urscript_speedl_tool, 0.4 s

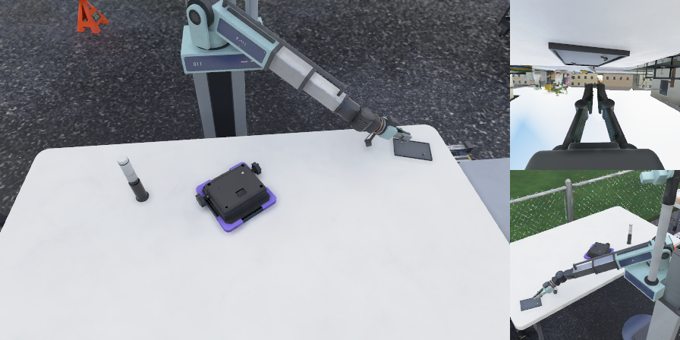R 615 886 854, 91 41 1, -4 6 100, 6. Base. Camera 949, 0 79 61, 100 0 0

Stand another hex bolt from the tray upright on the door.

speedl(in_tool([0.034, -0.066, -0.223, 0.01, 0.18, -0.70]), a=5)
rq_move(238)
set_base([0.000, 0.000, 0.000])
